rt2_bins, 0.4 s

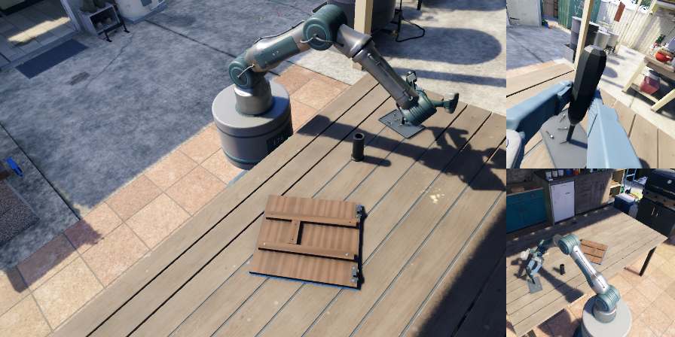R 563 303 915, -48 80 -36, 86 51 0, 29. Base. Camera 1053 -800 1770, -57 40 -72, 69 71 -15

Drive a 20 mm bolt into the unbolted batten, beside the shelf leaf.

0 130 127 127 128 128 128 255 128 128 128
